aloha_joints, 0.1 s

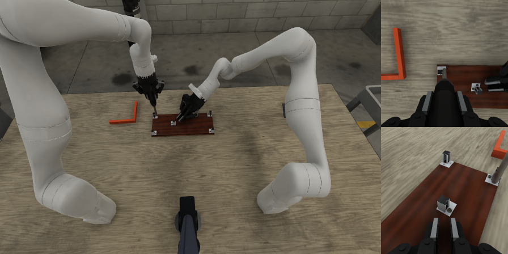R joints -6 69 -37 81 -19 53 119, 479 9 39, -39 68 -61, 87 50 0, 13. L joints 23 30 -1 92 2 55 -25, 509 140 176, 4 0 -100, 0 -100 0, 28. Camera -90 -4 813, 55 -3 -84, -5 -100 0
[0.394, 0.518, -0.023, 1.614, 0.036, 0.967, -0.434, 0.33, -0.112, 1.209, -0.654, 1.417, -0.325, 0.925, 2.083, 0.15]

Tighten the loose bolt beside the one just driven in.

[0.397, 0.519, -0.021, 1.613, 0.039, 0.970, -0.436, 0.01, -0.111, 1.211, -0.652, 1.418, -0.324, 0.921, 2.082, 0.15]
